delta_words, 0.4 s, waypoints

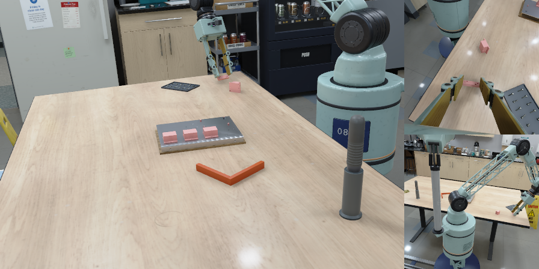R 60 497 1965, 23 88 -42, -88 0 -48, 53. Base. Camera 550, -2 38 93, 100 6 0

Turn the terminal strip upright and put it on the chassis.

R right 3 up 3 near 6 tipaway 14 cw 11 tipleft 6 close 9
